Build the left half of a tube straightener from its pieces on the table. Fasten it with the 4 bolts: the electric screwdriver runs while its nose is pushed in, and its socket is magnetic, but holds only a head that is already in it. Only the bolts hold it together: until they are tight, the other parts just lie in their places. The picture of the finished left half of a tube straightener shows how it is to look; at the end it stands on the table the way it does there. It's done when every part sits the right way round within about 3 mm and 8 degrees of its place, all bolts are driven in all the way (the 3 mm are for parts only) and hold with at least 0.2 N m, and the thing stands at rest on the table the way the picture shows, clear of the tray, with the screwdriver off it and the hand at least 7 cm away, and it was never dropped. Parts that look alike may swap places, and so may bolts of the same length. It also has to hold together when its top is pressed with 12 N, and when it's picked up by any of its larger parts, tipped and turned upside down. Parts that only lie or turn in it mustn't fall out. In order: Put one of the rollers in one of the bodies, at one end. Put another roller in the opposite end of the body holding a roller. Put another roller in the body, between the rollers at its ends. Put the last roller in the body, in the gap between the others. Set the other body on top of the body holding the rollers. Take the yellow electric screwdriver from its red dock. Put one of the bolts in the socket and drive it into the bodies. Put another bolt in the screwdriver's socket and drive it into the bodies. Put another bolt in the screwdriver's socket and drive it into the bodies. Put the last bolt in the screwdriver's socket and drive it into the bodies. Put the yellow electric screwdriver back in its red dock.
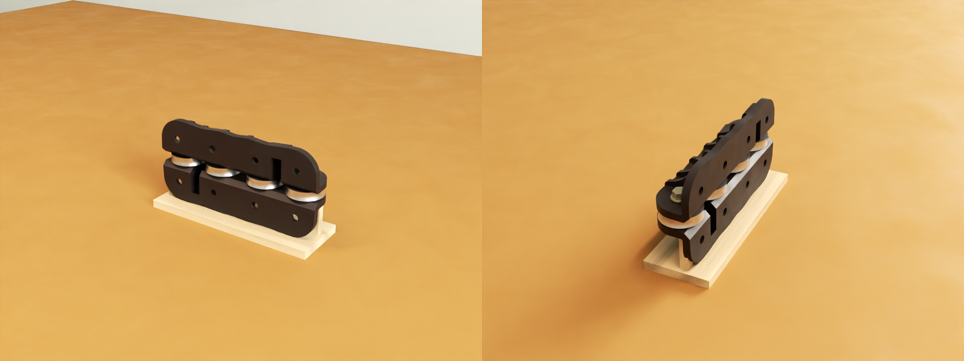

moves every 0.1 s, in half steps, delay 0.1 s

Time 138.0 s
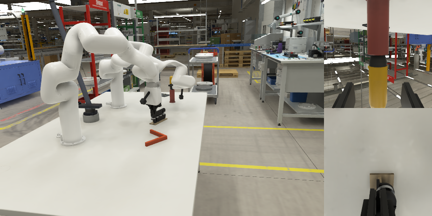C516 R485609610498600500417498555004e421496544 L522589723469526592405500468058e445530657

R500506500
R500504500
hold
hold
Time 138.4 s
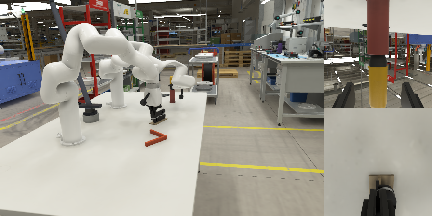C516 R485610610498600500417498555004e422496544 L522589723469526592405500468058e445530657

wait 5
R500500500499500501514
R500500500499500501512
hold
hold
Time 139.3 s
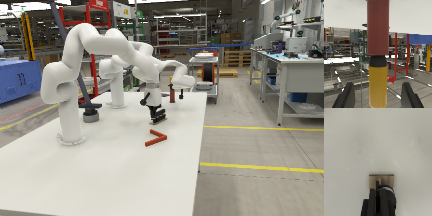C516 R485610610498600500417498555008e422496544 L522589723469526592405500468058e445530657

hold
hold
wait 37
L499500501
L495502513
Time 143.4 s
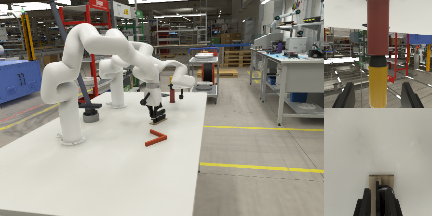C516 R485610610498600500417498555018e422497544 L522589723469526592405500468058e445530657

L491504528
L486508541
L483510546e497496500
L485510545
